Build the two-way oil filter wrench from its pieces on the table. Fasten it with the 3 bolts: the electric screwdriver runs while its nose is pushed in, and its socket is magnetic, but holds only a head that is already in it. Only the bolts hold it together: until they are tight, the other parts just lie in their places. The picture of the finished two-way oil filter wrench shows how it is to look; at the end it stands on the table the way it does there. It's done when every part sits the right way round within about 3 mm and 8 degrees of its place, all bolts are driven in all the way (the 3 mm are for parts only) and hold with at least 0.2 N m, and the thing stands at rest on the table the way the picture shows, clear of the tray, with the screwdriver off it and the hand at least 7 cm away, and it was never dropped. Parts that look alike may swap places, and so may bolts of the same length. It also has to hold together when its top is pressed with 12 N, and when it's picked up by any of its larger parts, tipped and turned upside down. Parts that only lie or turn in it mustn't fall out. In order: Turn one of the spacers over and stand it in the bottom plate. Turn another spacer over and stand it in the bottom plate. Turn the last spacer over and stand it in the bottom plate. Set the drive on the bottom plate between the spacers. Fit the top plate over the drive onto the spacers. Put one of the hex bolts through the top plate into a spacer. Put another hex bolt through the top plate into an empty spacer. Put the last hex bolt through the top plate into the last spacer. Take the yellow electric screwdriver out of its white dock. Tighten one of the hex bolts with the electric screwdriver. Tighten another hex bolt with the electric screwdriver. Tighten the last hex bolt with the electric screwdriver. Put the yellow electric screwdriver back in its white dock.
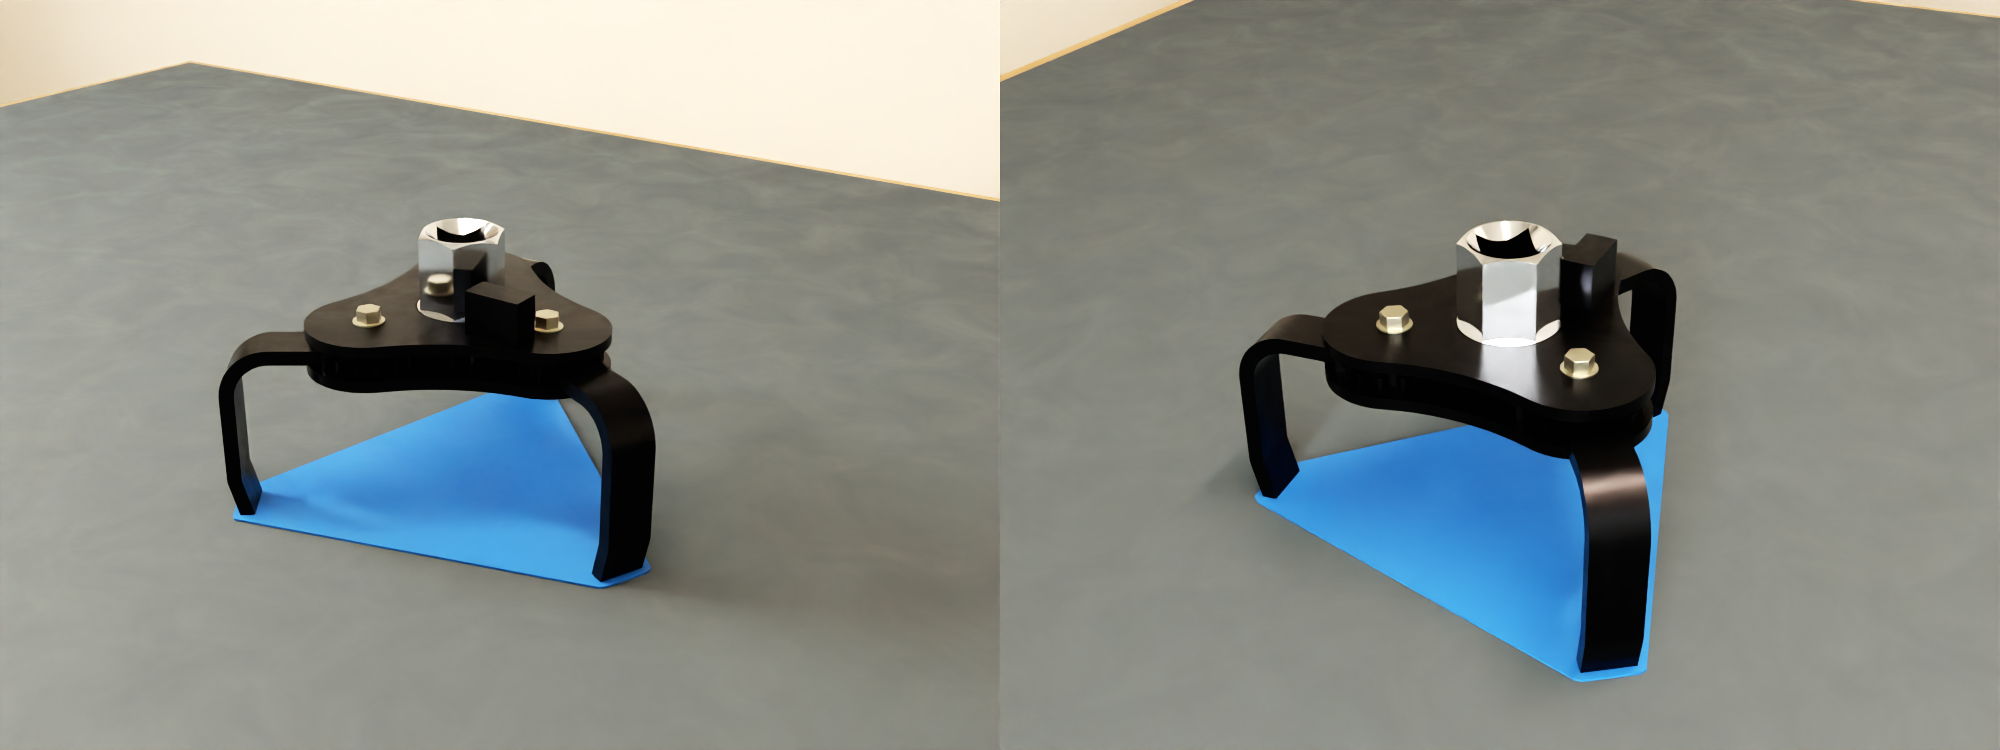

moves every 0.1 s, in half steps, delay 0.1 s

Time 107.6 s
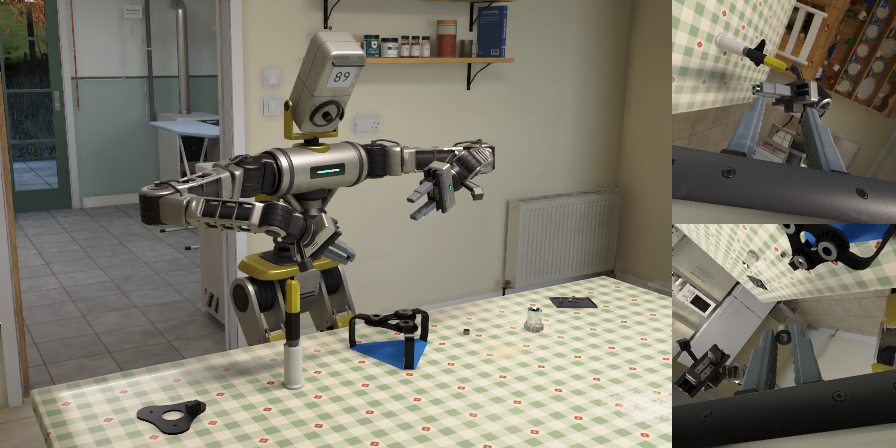C513 R507610660575542552440576525016e400587661 L535590671428527436484404478036e597582775

R545404489524490456500 L440478448462510528500e472592438
R541410488523492459500e539516480 L458482464471506519500
R535422491521494464500 L475488478483504512500e476554471
R525442493515496474500 L489492490492502506500
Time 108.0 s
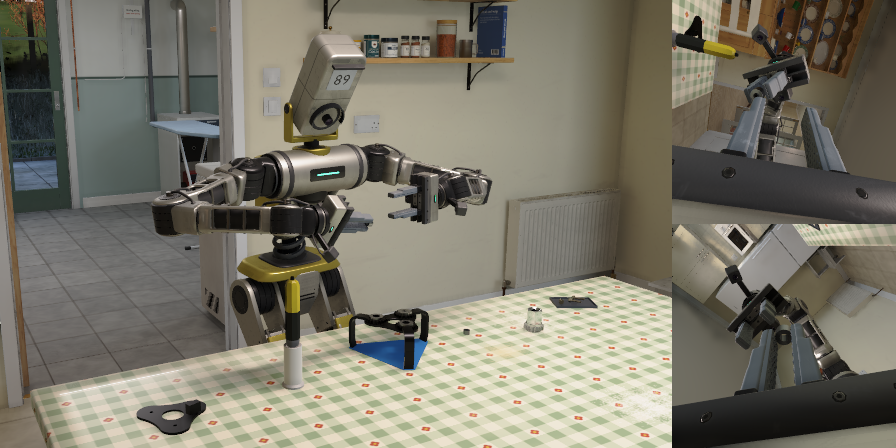C513 R516590657579508561463586536016e408591657 L525586663423502437499400499036e592598765

R515466495509496485500
R507484497506498493500 L500502500
hold
R501500502
